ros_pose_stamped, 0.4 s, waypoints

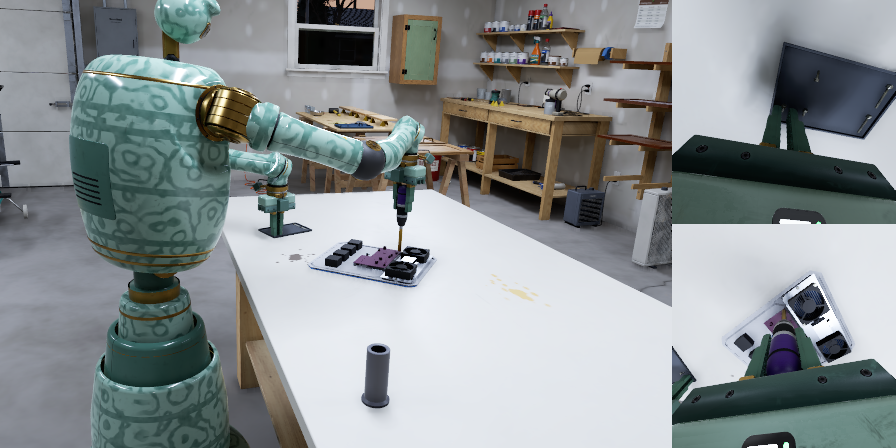R 595 -335 153, 0 0 -100, -7 -100 0, 32. L 463 46 15, 0 0 -100, 98 -18 0, 9. Base. Camera -716 -1223 557, 72 63 -28, 66 -75 4
right_pose: {position: {x: 0.5949, y: -0.3351, z: 0.1528}, orientation: {x: 0.999, y: -0.033, z: 0.000, w: 0.001}}
right_gripper: {position: 0.0317}
left_pose: {position: {x: 0.4631, y: 0.0463, z: 0.0150}, orientation: {x: -0.767, y: -0.642, z: 0.002, w: 0.001}}
left_gripper: {position: 0.0094}
base: {forward: 0.0000, left: 0.0000, turn_left: 0.000}

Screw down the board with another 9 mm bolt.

right_pose: {position: {x: 0.5949, y: -0.3351, z: 0.1568}, orientation: {x: 0.999, y: -0.033, z: 0.001, w: 0.000}}
right_gripper: {position: 0.0001}
left_pose: {position: {x: 0.4636, y: 0.0467, z: 0.0143}, orientation: {x: -0.767, y: -0.642, z: 0.003, w: 0.002}}
left_gripper: {position: 0.0004}
base: {forward: 0.0002, left: 0.0005, turn_left: 0.001}
